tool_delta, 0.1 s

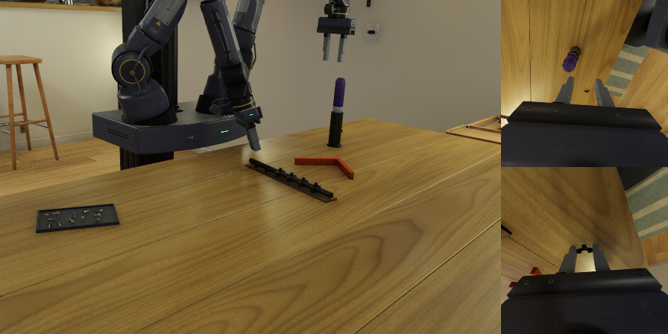R 32 378 1418, 32 95 2, -27 7 96, 29. L 269 116 1567, -1 100 0, -84 -1 55, 38. Base. Camera 397, 1 30 95, 100 -5 0

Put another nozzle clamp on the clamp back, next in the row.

R500499501501498483496 L500500500500500500500 B500500500
